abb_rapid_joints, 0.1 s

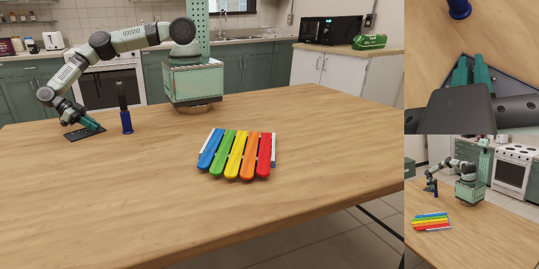R joints 109 94 50 56 -24 91 -135, 109 -472 26, 38 73 -58, 89 -46 0, 11. Camera 1168 -337 431, -86 28 -43, 32 95 -4
MoveAbsJ [108.9,94.2,50.0,56.1,-24.1,90.7,-134.9], vmax, fine, tool0;
g_MoveTo 11.1;

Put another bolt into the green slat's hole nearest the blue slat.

MoveAbsJ [108.7,94.6,49.9,55.4,-24.0,90.9,-135.0], vmax, fine, tool0;
